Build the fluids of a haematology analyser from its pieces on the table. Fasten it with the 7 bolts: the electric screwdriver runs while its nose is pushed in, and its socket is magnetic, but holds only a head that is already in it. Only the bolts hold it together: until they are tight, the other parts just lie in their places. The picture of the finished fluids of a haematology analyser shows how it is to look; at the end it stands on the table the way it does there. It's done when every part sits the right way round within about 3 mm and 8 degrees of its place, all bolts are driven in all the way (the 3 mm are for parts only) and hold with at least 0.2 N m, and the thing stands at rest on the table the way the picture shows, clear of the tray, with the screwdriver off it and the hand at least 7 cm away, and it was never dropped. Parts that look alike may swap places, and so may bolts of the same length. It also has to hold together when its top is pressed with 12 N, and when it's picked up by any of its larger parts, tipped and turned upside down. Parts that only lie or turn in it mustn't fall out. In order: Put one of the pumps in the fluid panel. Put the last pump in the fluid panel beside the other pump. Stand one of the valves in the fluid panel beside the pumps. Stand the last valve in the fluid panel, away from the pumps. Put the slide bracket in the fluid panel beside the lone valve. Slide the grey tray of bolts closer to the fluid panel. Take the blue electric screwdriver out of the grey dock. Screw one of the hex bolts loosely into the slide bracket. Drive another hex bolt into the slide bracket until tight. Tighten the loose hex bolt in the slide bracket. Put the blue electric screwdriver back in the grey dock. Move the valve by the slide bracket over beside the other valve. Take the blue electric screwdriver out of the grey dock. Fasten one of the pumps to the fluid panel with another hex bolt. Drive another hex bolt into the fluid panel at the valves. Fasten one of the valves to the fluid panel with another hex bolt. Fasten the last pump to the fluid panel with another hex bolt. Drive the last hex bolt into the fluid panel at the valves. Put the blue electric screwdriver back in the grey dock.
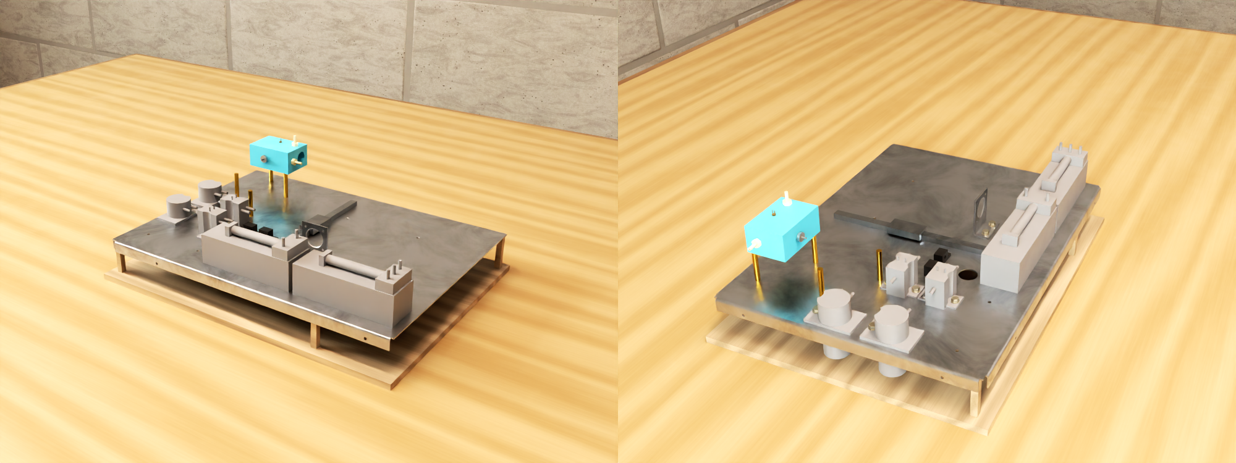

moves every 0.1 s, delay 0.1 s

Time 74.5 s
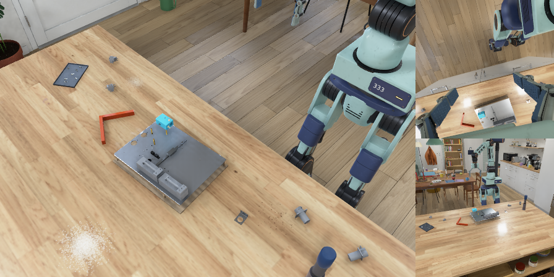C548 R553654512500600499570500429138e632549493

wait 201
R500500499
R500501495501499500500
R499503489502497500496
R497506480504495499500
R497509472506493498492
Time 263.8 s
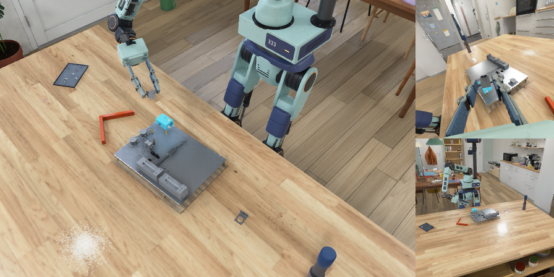C548 R450706483542540418411501455040e474610552

B500506500
hold
hold
hold
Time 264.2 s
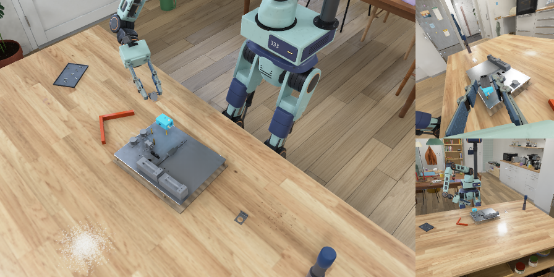C548 R451706482542540418411501455040e475610551

hold
hold
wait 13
R500500499499499502500
R501499498499498504500
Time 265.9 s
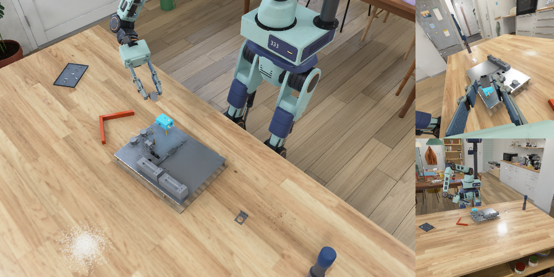C548 R451706481542540418411499454040e475610551

R502499495498496507500
R502498492496493512500
R503497489494490517500
R505497486493488521500
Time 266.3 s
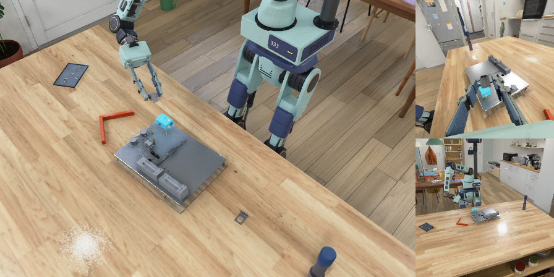C548 R452706478543542420418481446040e475608550

R505498485493487523500
R506499484492485523500
R506500484492484523500
R506500484491484523500
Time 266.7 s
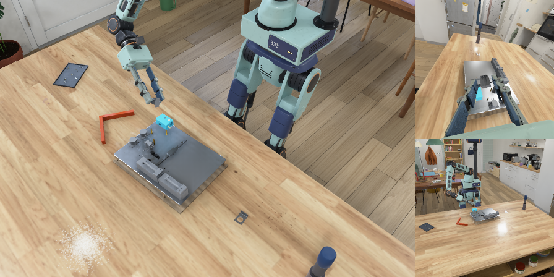C548 R455705472544547424439453436040e476606548

R506500484491484522500
R505501485492485521500
R506501485491484522500
R506501484491483522500
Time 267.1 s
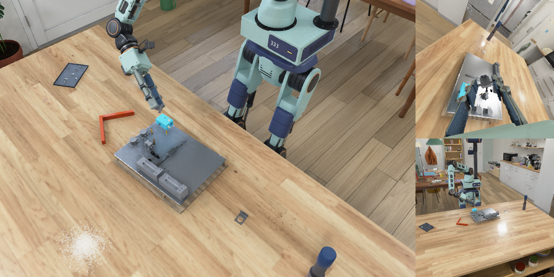C548 R458706464545553428482427434040e477604546

R506503485491483521500
R506504485491482520500
R506504485491481520500
R505504484491482520500
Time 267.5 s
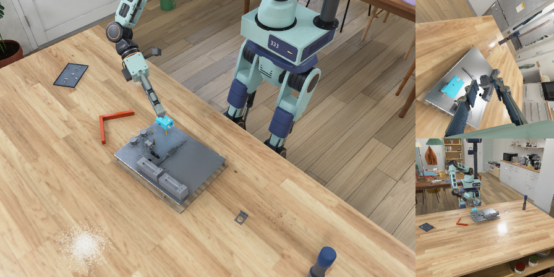C548 R460707458547558433523419446040e476605543

R506504484491482519500
R506504484490481519500
R506504484490480519500
R506504485490480519500
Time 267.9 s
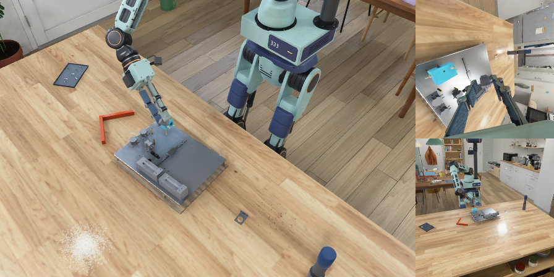C548 R463709451548562438559425471040e476607539

R506505485490480518500
R506505484490480517500
R505506484490480517500
R505507484490479517500
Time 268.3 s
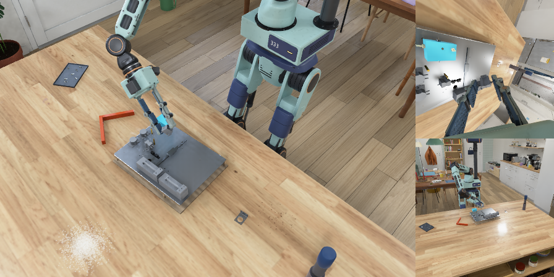C548 R466711444550566443581442504040e475610535

R506507484490479517500
R505508485490479516500
R506508485490478515500
R505509484490478515500
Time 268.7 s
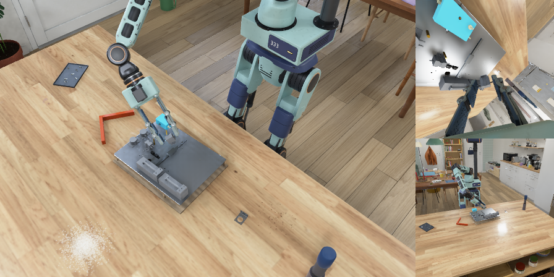C548 R468715437551570449585466539040e474614530

R506510483489477515500
R506510484489477514500
R505512486490480513500
R504515488492483511500
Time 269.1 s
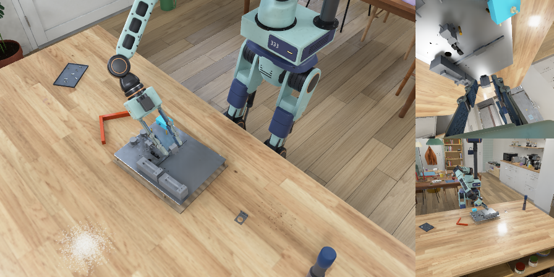C548 R470719430552573455571492570040e474620524

R503519492495488507500
R500522497
R499520500
R500514500
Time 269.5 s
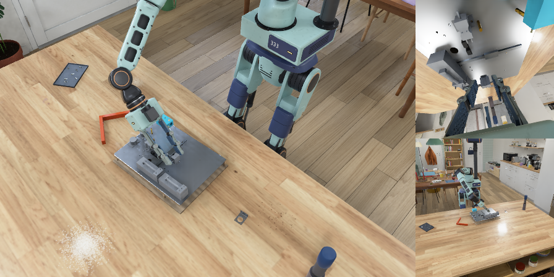C548 R471728428552574458564499577040e473627520

R500508500
hold
hold
R500499500499500500500
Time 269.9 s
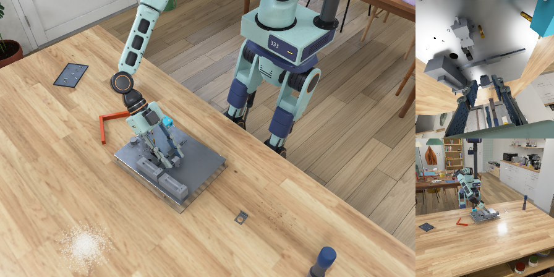C548 R471730428552574457564499577040e473629520

hold
R500500500
hold
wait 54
R500502501
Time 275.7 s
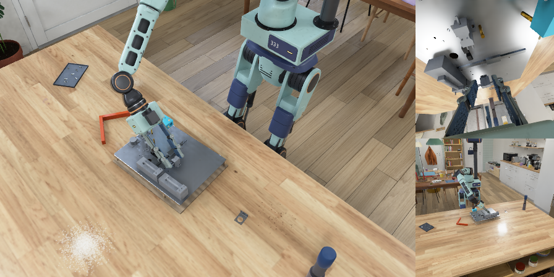C548 R471730428552574457564500577040e473629520

R500504501
R500505501
R500505500
R500506500
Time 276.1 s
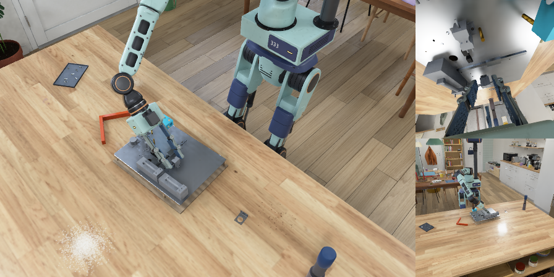C548 R471732428552574457564500577040e473630520

R500505500
R500503500
R500502500
R500503500
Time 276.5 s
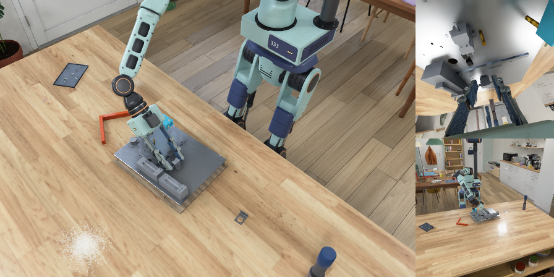C548 R471734428552574457564500577040e473632520

R500503500
R500500500
hold
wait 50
R500500500500500500515
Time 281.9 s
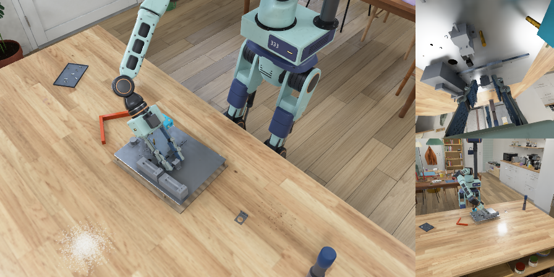C548 R471734428552574457564500577040e473632520

R500500500500500500505
hold
hold
hold
